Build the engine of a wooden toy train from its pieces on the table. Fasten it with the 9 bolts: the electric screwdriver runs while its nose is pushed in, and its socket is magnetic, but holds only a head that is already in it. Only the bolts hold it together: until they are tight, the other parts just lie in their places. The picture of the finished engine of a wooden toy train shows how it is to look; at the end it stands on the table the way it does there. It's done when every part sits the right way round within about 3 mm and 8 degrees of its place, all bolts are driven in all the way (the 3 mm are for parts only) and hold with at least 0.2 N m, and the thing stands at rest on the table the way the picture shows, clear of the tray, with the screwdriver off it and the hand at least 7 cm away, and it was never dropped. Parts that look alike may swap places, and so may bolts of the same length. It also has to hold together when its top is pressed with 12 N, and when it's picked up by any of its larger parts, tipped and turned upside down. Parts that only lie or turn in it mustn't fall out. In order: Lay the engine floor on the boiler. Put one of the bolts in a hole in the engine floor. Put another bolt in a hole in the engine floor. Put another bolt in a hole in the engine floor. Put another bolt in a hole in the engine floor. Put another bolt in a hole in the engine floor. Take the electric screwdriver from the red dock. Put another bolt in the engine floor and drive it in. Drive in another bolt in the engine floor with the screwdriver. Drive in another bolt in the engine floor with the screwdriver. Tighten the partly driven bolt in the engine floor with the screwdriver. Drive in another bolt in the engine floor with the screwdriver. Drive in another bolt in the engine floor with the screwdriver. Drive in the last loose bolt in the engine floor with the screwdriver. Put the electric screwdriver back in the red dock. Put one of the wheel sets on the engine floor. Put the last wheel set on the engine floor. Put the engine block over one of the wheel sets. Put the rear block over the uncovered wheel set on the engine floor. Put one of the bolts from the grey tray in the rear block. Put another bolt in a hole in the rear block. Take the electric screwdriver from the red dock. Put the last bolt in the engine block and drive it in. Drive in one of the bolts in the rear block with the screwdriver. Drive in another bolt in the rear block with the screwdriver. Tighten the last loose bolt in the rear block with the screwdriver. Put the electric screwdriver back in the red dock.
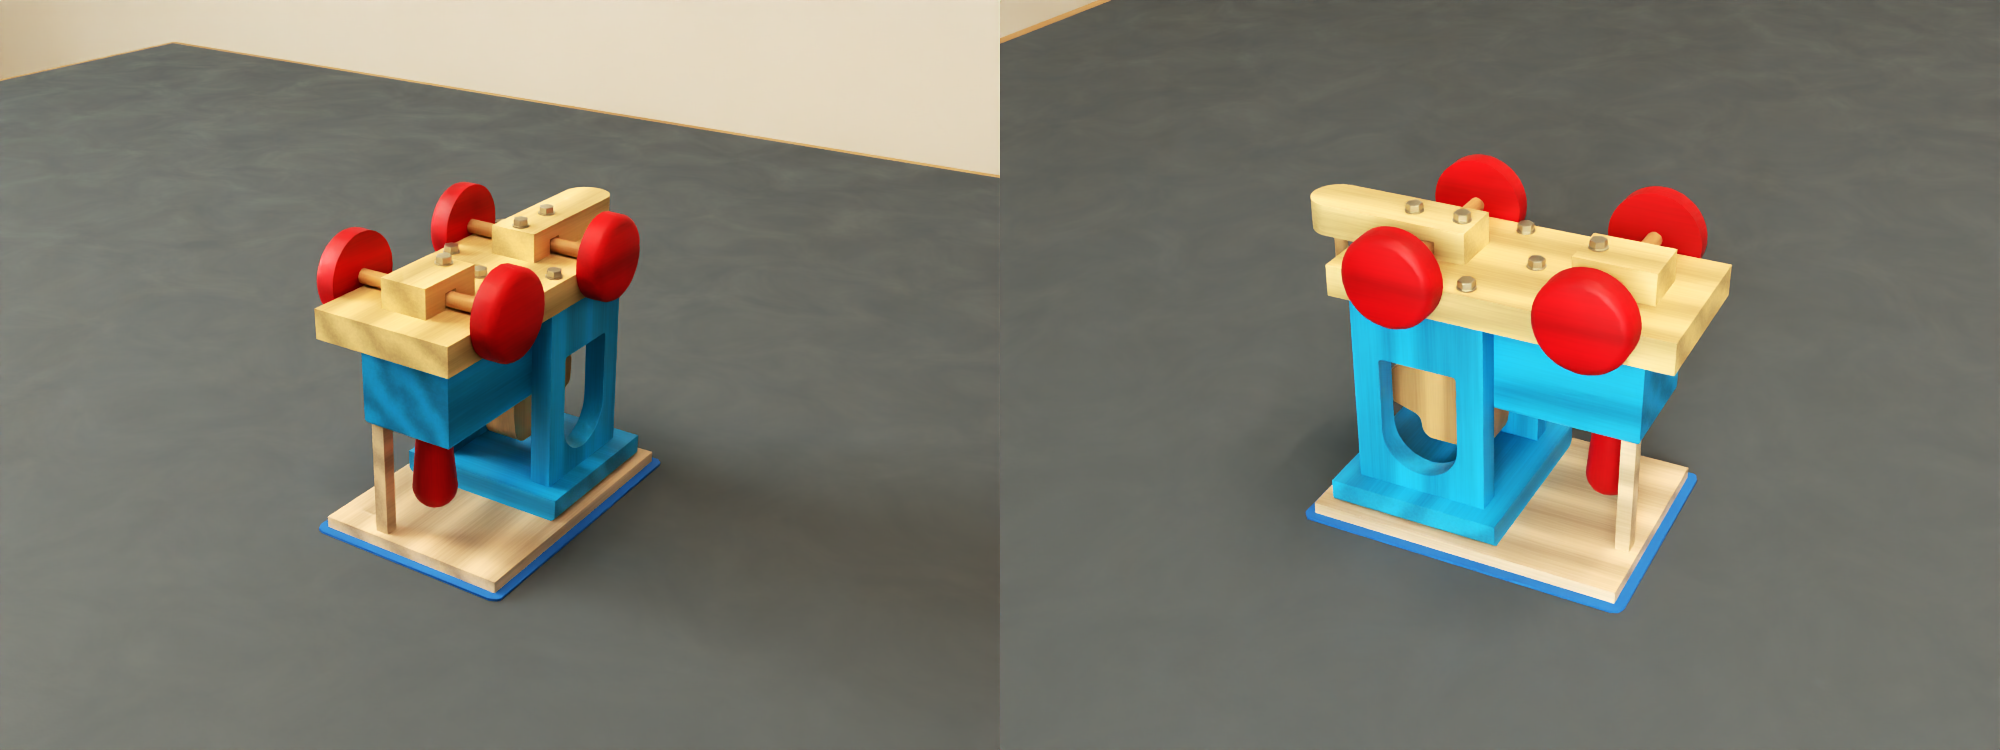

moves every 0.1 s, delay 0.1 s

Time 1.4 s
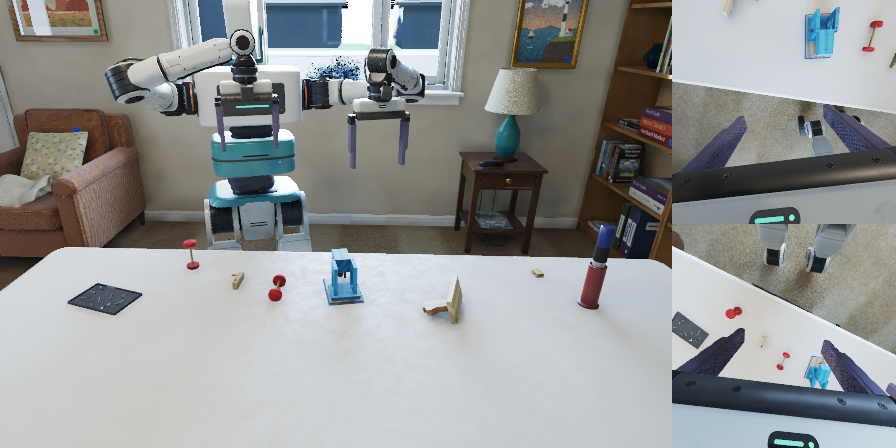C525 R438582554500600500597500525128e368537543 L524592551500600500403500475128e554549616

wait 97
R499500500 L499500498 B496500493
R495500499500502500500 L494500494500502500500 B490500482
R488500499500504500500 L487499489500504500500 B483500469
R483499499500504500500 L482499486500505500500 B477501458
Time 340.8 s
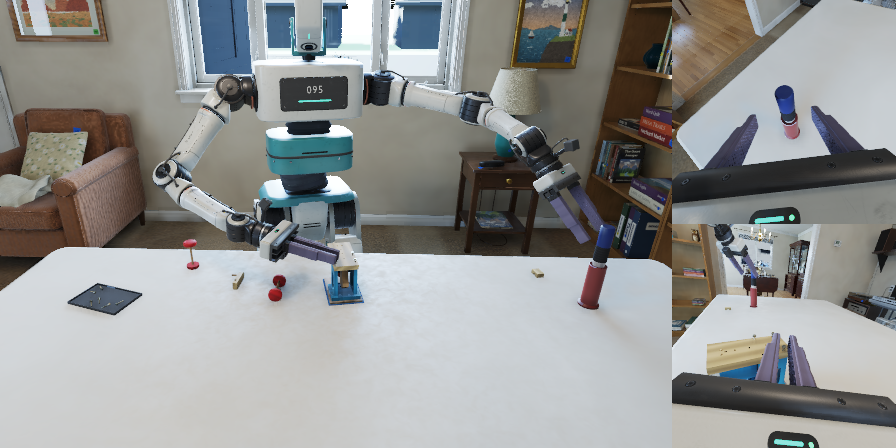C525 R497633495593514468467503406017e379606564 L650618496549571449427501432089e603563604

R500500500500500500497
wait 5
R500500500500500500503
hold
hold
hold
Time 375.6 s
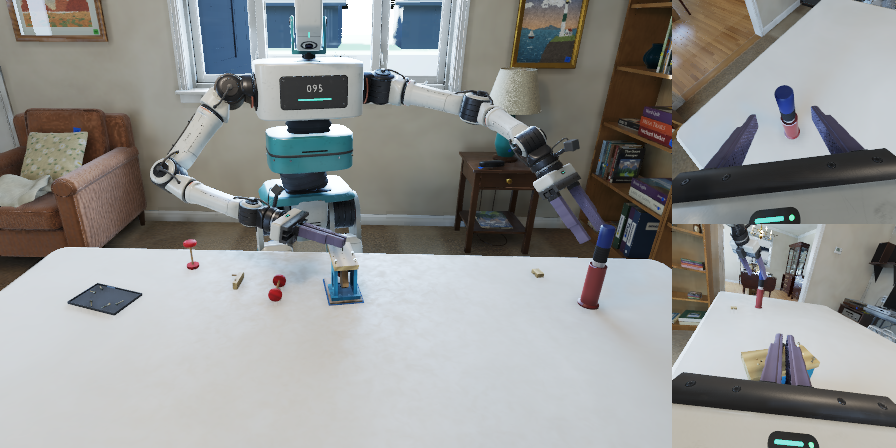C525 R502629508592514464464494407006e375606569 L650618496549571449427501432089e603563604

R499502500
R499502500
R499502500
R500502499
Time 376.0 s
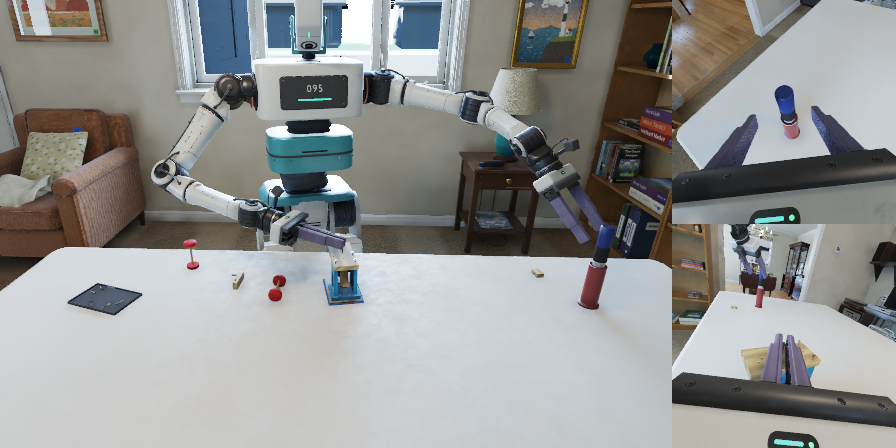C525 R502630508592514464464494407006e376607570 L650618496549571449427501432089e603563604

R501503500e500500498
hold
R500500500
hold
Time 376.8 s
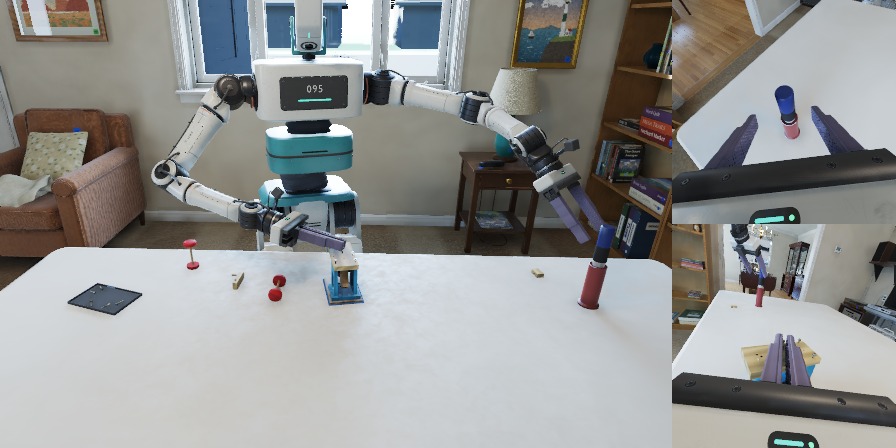C525 R502631508592514464464494407006e376607569 L650618496549571449427501432089e603563604

R500503500500500500506
R500501500500500500497
hold
hold
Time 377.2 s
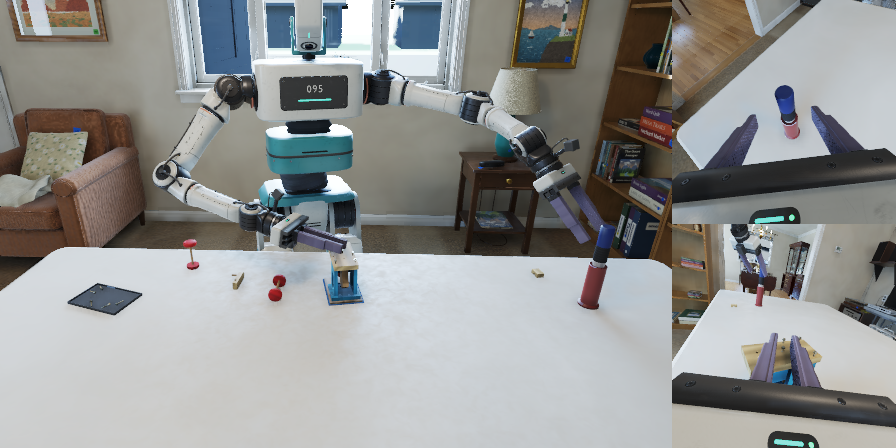C525 R502632508592514464464494407021e376608570 L650618496549571449427501432089e603563604

hold
hold
R500501500500500500497
hold
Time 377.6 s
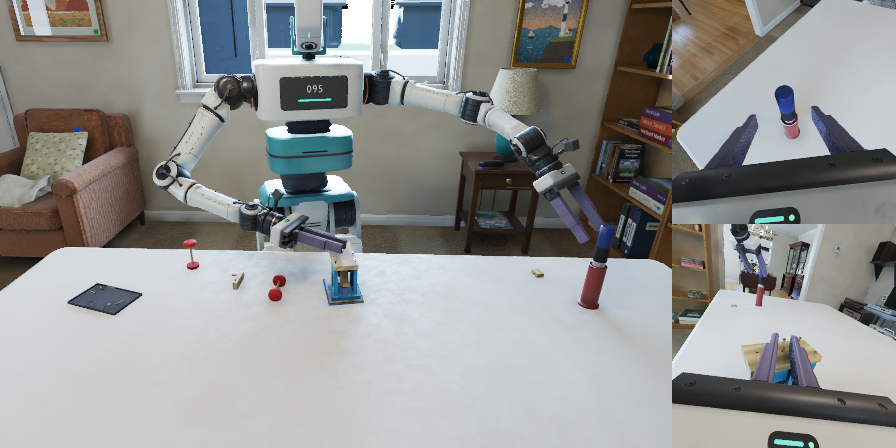C525 R502632508592514464464494407019e376608570 L650618496549571449427501432089e603563604

R500500500
hold
R500500500500500500497
hold
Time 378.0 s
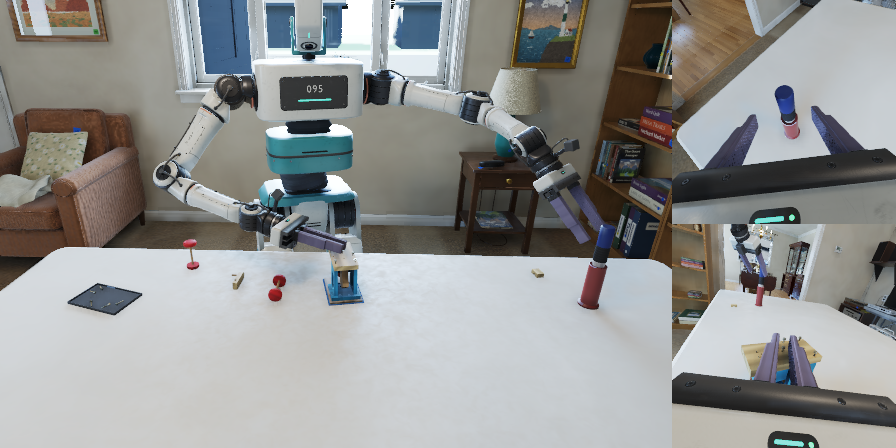C525 R502632508592514464464494407013e376608570 L650618496549571449427501432089e603563604

hold
hold
hold
hold
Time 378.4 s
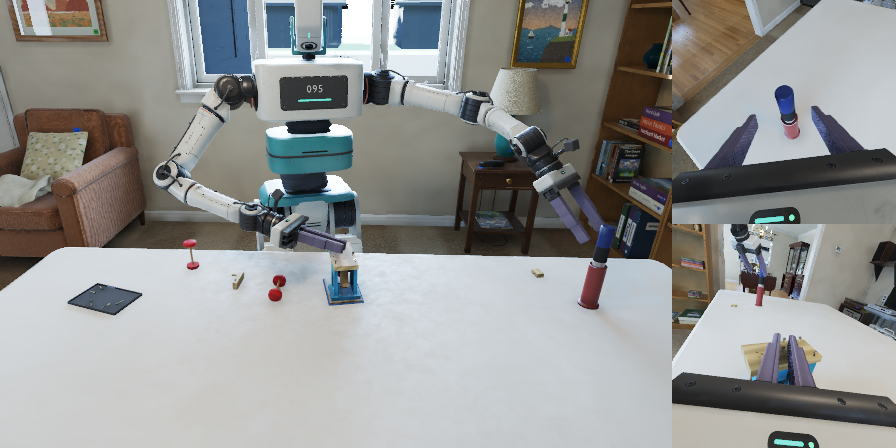C525 R502632508592514464464494407013e376608570 L650618496549571449427501432089e603563604

hold
hold
hold
hold
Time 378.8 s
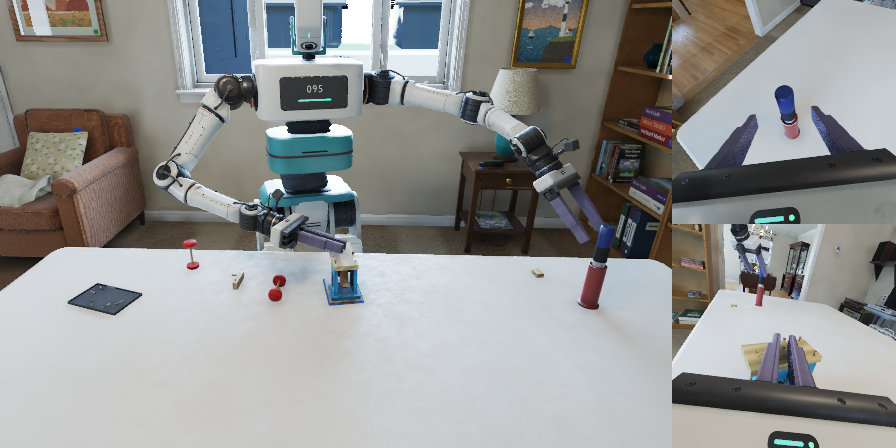C525 R502632508592514464464494407013e376608570 L650618496549571449427501432089e603563604

hold
hold
hold
hold
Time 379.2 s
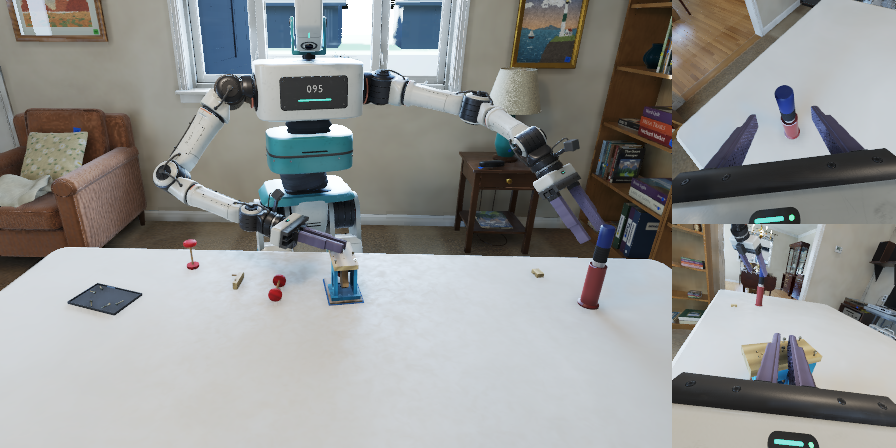C525 R502632508592514464464494407013e376608570 L650618496549571449427501432089e603563604

hold
hold
hold
hold
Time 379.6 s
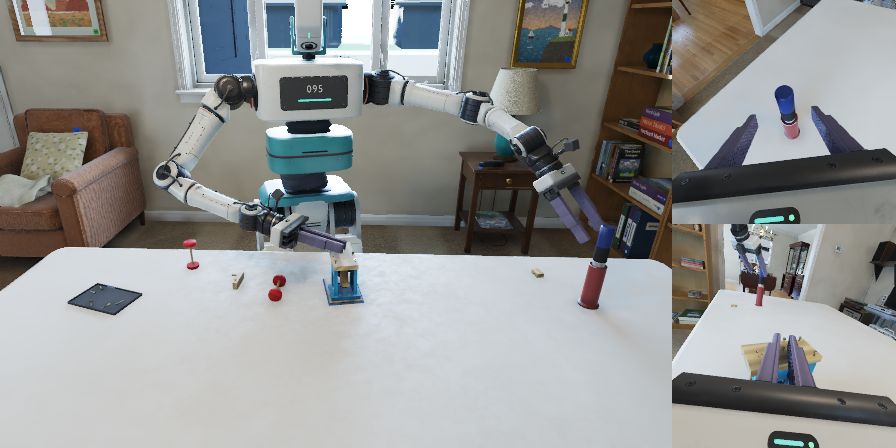C525 R502632508592514464464494407013e376608570 L650618496549571449427501432089e603563604

hold
hold
hold
hold
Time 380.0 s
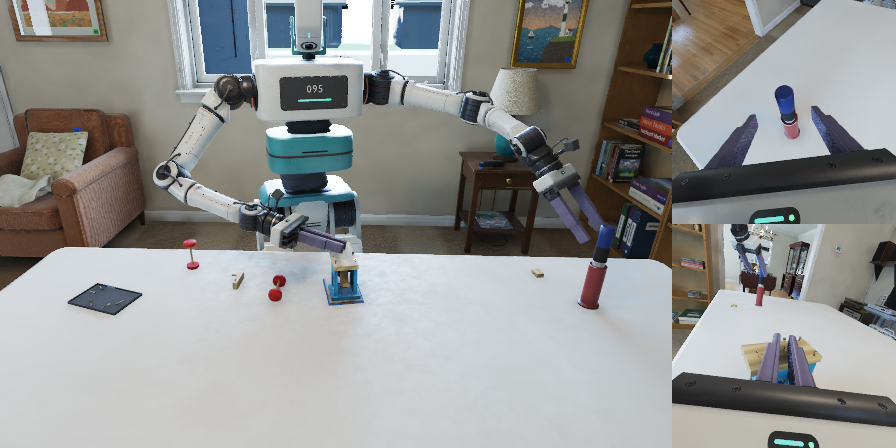C525 R502632508592514464464494407013e376608570 L650618496549571449427501432089e603563604

hold
hold
hold
hold
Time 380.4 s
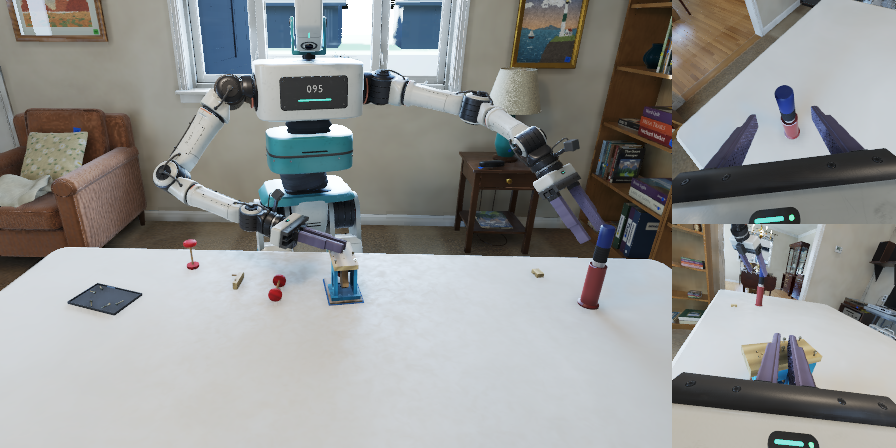C525 R502632508592514464464494407013e376608570 L650618496549571449427501432089e603563604

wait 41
R500498500
R499496500
R497490500
R495483502
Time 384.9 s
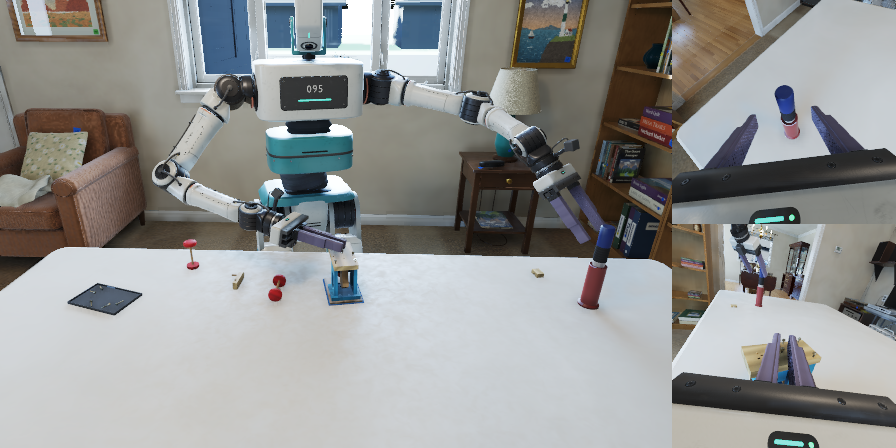C525 R501630508592514464464494407013e375606569 L650618496549571449427501432089e603563604

R487480503503500500500
R478480504508501500500
R467487502517503500500
R458497499527505499505
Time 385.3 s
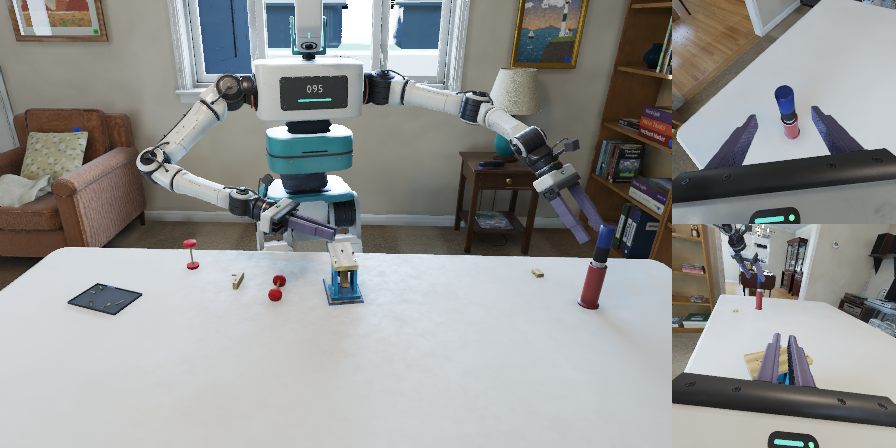C525 R492623509591520464462507408013e364592565 L650618496549571449427501432089e603563604

R453505495534508499500
R453510494538510499503
R453511494538513499500
R452512494537515500504
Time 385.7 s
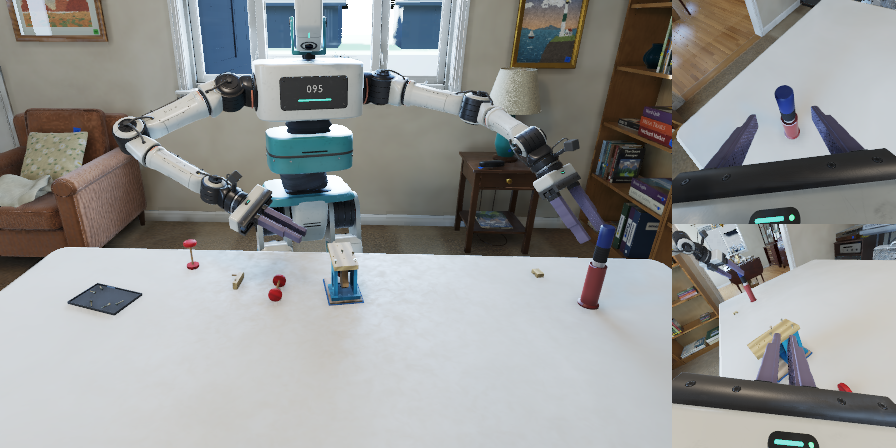C525 R471626507586538466450553432016e353570564 L650618496549571449427501432089e603563604

R452511494535515501500e488460505
R452509493533516501500
R450510493534518501500e491476512
R450509493534521501500
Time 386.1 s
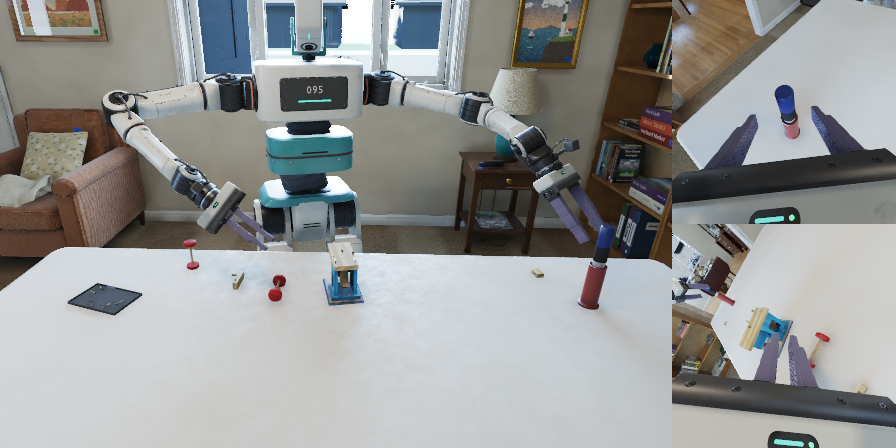C525 R450630504578555469438576480017e348556568 L650618496549571449427501432089e603563604

R449512493534523503503e493490513
R448512491532525503500
R447512492531526503500
R448510494530528503500
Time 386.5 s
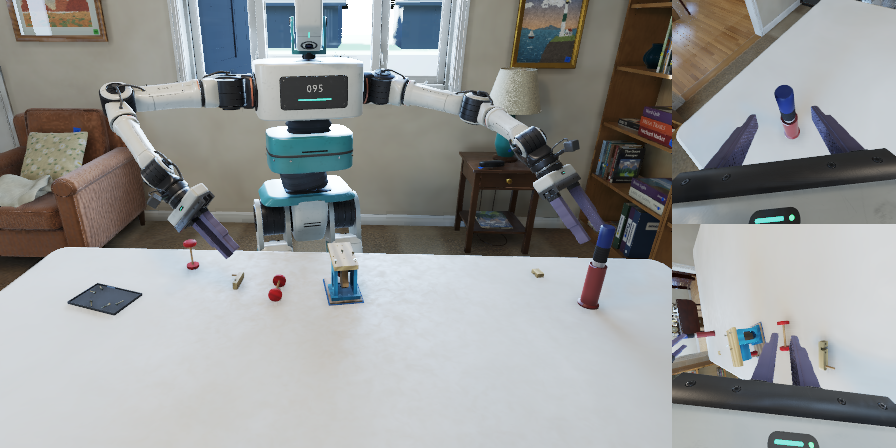C525 R427635500565572474440569540020e345553574 L650618496549571449427501432089e603563604

R448510495529529504500
R448511494527531505500
R449510493526532506503
R450509492524533506500
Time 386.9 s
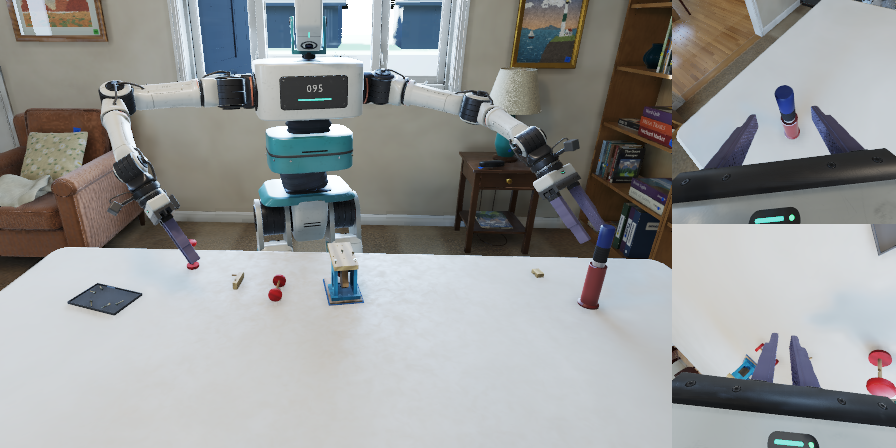C525 R403640498549585481467538586020e345552575 L650618496549571449427501432089e603563604

R450508493522534507504
R448509494520535507500
R447509493518536508500
R447510493517536509500
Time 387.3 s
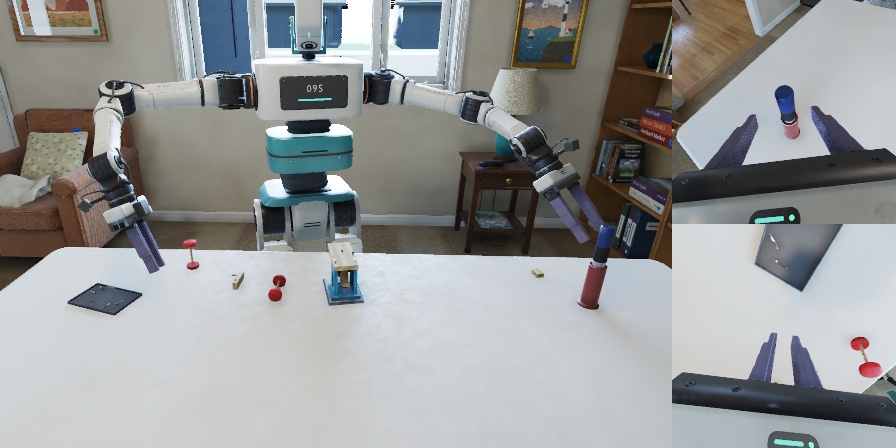C525 R380643495531594488516508598024e346551572 L650618496549571449427501432089e603563604

R447510493515537509503
R448509494513537510500
R449509494511537511500
R453510494509535511500e511505483
